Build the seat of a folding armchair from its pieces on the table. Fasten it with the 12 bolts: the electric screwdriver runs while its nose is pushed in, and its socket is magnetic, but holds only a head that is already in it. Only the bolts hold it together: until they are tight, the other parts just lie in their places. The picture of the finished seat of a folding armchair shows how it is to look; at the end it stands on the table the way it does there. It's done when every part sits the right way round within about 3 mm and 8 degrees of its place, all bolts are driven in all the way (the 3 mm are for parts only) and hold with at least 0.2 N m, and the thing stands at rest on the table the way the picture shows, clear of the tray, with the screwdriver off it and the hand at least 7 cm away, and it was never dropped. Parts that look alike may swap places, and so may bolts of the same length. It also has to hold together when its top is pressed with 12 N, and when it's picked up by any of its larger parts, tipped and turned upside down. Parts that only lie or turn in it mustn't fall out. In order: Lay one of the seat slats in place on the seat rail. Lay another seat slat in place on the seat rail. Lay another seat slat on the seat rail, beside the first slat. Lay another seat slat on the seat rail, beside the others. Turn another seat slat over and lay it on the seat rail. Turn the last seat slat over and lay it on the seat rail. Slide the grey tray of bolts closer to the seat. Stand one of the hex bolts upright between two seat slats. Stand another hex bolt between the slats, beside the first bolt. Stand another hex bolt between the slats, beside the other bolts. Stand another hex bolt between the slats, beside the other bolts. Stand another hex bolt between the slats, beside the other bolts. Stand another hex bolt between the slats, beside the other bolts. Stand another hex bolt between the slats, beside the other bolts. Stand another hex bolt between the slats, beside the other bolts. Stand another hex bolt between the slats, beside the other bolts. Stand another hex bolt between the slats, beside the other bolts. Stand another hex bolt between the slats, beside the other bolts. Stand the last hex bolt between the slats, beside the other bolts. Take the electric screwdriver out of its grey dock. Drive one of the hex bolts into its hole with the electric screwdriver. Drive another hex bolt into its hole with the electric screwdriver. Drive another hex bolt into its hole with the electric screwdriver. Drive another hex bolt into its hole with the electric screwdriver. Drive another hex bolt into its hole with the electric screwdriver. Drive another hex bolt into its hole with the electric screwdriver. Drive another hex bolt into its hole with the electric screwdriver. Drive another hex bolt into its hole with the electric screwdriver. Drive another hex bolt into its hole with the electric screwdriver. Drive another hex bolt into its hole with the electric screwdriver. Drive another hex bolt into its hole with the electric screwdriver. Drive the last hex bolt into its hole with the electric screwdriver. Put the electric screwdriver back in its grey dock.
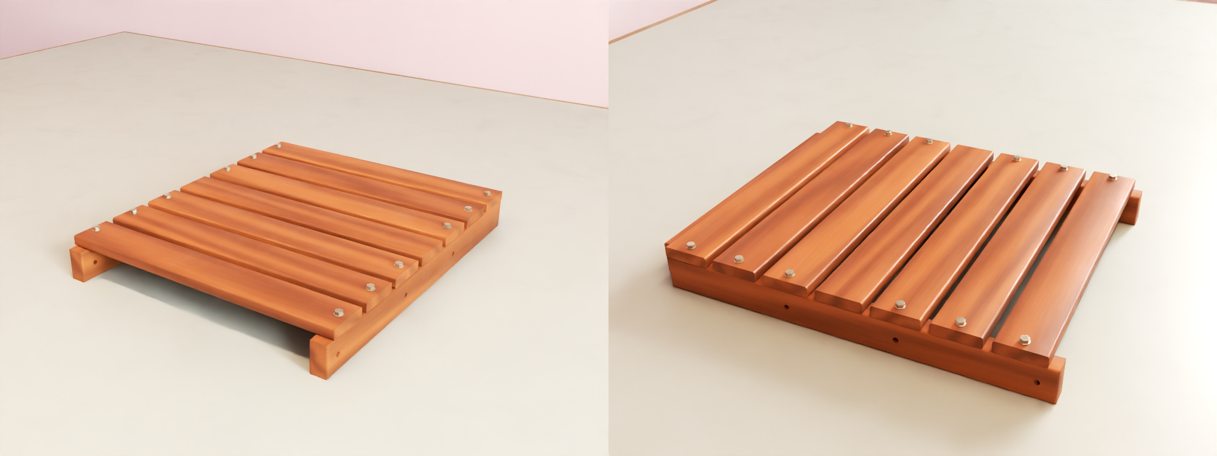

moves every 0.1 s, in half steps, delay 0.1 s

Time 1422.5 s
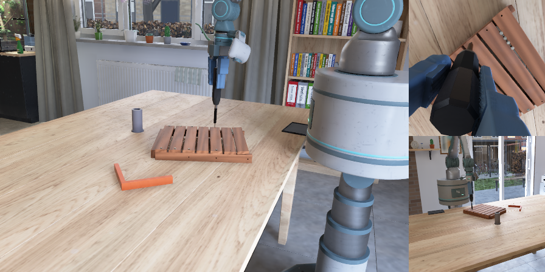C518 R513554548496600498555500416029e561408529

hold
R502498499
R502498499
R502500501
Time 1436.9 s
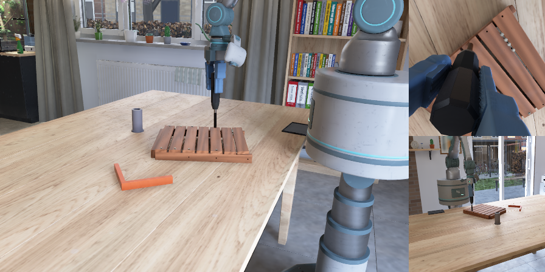C518 R510558549507600493554490417029e554414532

R460500518487500472500
R458502517487500472500
R460504516487500472500
R467504516487500473500
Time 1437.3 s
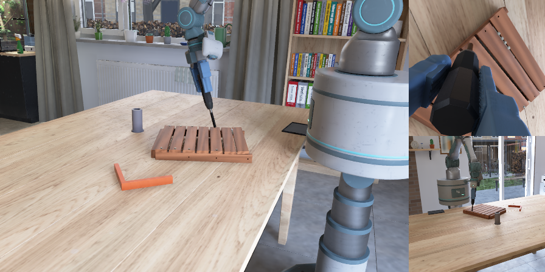C518 R501559553531593482549468419029e542430537

R479500509489500480500
R489492501494500490500
R495484495
R494480490
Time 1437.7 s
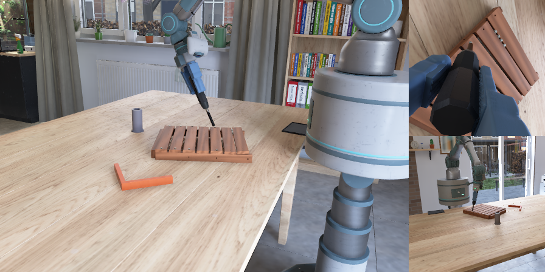C518 R498558554540589477546459421029e537438539

R494482492
hold
hold
hold
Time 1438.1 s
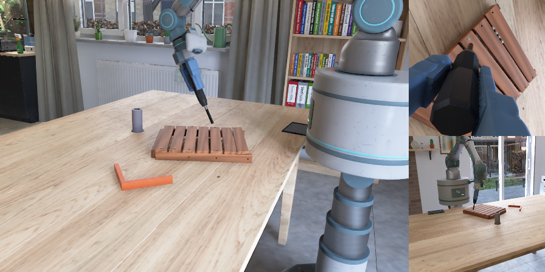C518 R497557553540589477546459421029e537437538

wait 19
R503494497500502500500
R508492494502504501500
R518490486507508506500
R532486474513514512500
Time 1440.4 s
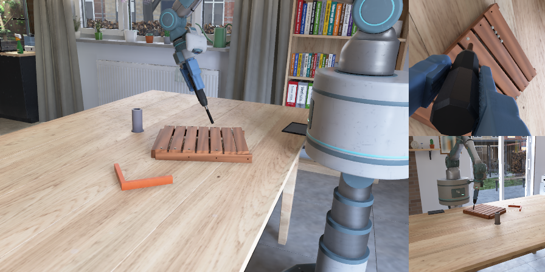C518 R498556552539589477544460420029e539434537

R548482459520524518500
R566480448525534523500
R577478440526540528500
R580480437523542529500
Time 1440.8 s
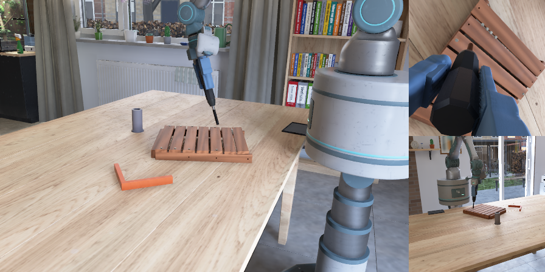C518 R509553543521597487530481407029e553413528

R572486443519538528500
R556492455515530523500
R540496469508522517500
R524500482504514509500
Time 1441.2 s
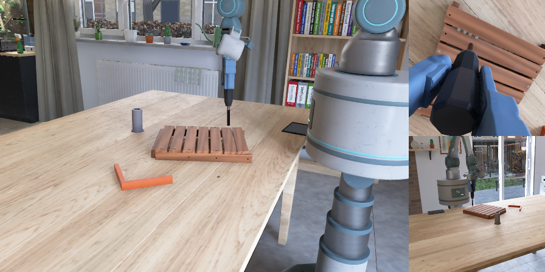C518 R523551532499600498507498400029e566402519

R513500491503506505500
R505498497
R504496499500500500500
R502496501
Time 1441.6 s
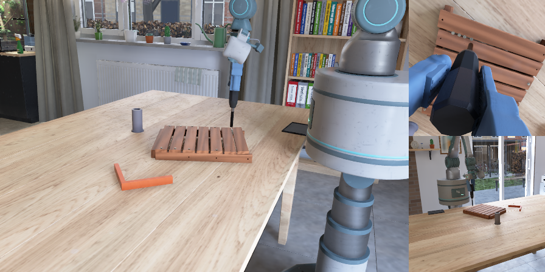C518 R525552530495600500502500400029e566401518

hold
hold
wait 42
R508504500500502500500
R514512502502504501500
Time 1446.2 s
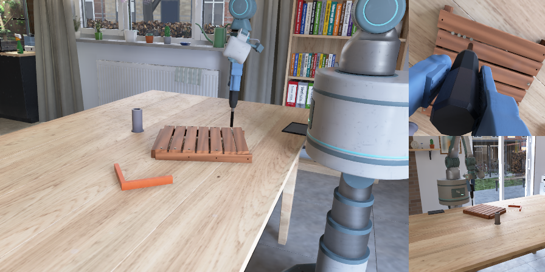C518 R525552530496600499502500400029e566402519

R512516501
R506514500
R502510499
R500506500
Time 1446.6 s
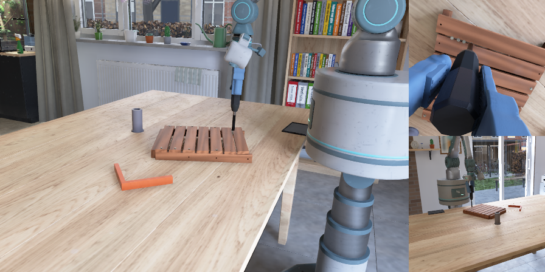C518 R527556531496600500500500400029e563404520

hold
hold
hold
hold
hold
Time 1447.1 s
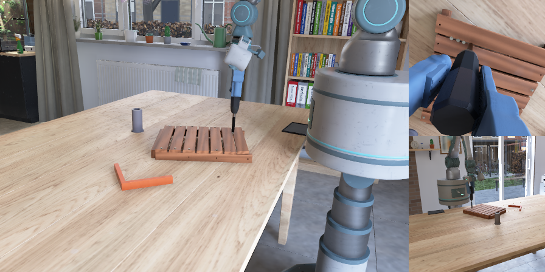C518 R527557531496600500500500400029e563404520

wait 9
R502500501
hold
R502500501
hold
hold
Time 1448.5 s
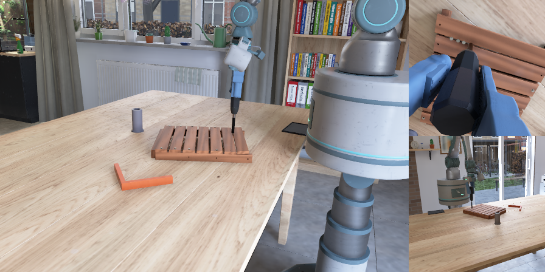C518 R527558531496600500500500400029e562405520

hold
hold
hold
hold
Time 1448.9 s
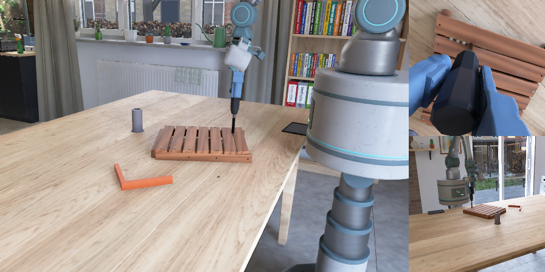C518 R527558531496600500500500400029e562405520

hold
hold
hold
hold
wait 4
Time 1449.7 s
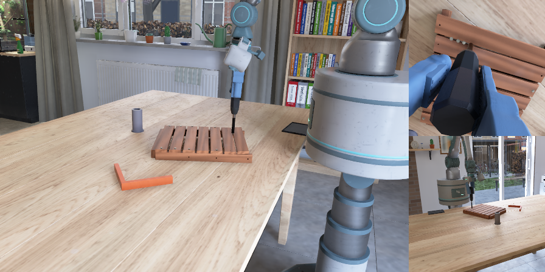C518 R527558531496600500500500400029e562405520

hold
hold
hold
hold
R501492498
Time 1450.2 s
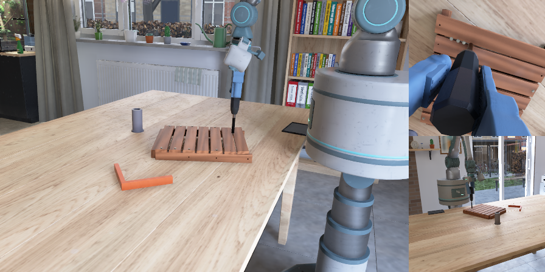C518 R527558531496600500500500400029e562405520

R500486500
R500482500
R502478501
R501474502
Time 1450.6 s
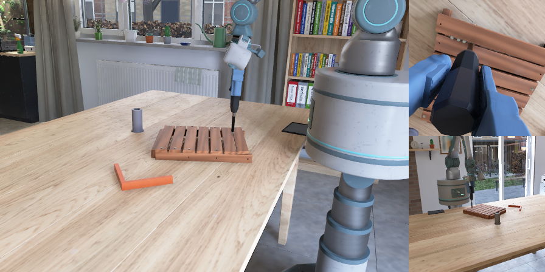C518 R526556531496600500500500400029e564403519

R500472508
R496476524
R487482546
R482490559
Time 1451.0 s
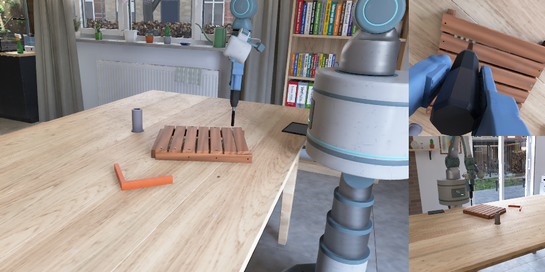C518 R525551534495600500500500400029e568401521

R481498563500500500500
R486502550
R492502531
R497500512
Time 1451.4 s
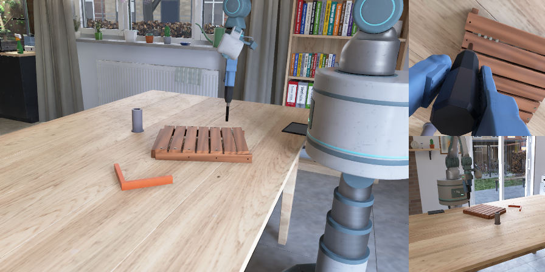C518 R521551546496600499500499400029e566404527

hold
hold
hold
hold
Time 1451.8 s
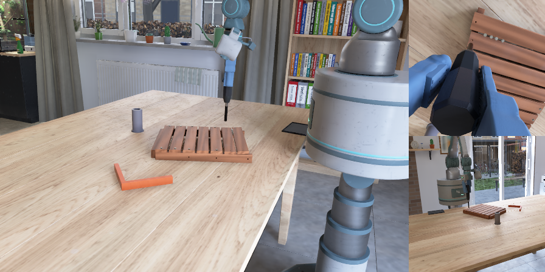C518 R521552547496600500500500400029e566404527

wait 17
R502498501
R504500499
R508502500
R509504498
R507504498
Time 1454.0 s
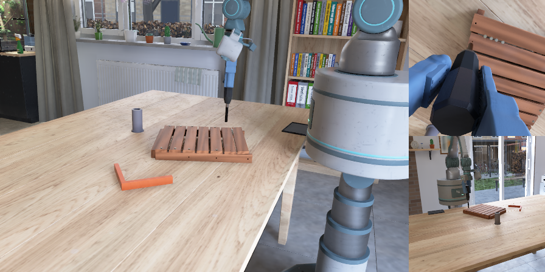C518 R522553547495600500500500400029e565404528

R504502499
hold
hold
R501498498
hold
